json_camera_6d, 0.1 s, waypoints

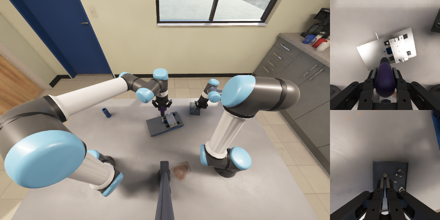R 311 -15 1025, -21 69 70, -97 -21 -8, 3. L -19 -13 782, 1 60 80, 100 -2 0, 34. Camera 1616, 0 -60 -80
{"right": {"position": [0.311, -0.015, 1.025], "rotation": [-0.090, 0.697, -0.711, -0.974, -0.210, -0.083], "gripper": 0.003}, "left": {"position": [-0.019, -0.013, 0.782], "rotation": [-0.017, -0.801, 0.598, 1.000, -0.020, 0.002], "gripper": 0.034}}

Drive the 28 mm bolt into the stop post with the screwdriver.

{"right": {"position": [0.298, -0.026, 1.006], "rotation": [-0.299, 0.281, -0.912, -0.772, -0.633, 0.058], "gripper": 0.000}, "left": {"position": [-0.019, -0.011, 0.785], "rotation": [-0.017, -0.803, 0.596, 1.000, -0.019, 0.003], "gripper": 0.025}}
